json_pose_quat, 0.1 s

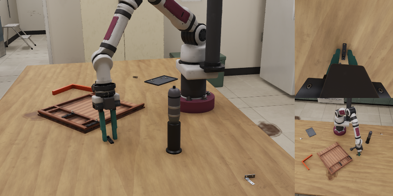R 345 256 773, -3 14 -99, 96 27 0, 22. Camera 360 1285 1254, -13 -94 -33, -99 14 -2
{"arm": {"position": [0.345, 0.256, 0.773], "rotation": [0.055, -0.602, -0.795, -0.044], "gripper": 0.022}}

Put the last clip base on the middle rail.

{"arm": {"gripper": 0.018}}
